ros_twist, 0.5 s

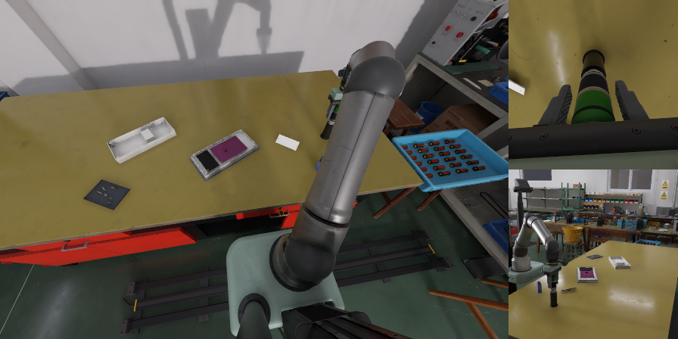R 570 -328 138, -1 1 -100, 0 -100 -1, 56. Base. Camera 2 139 643, 55 -9 -83, -16 -99 0

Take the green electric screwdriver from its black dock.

twist: {linear: {x: 0.000, y: 0.001, z: -0.001}, angular: {x: -0.01, y: 0.00, z: 0.00}}
gripper: {position: 0.027}
cmd_vel: {linear: {x: 0.000, y: 0.000}, angular: {z: 0.000}}
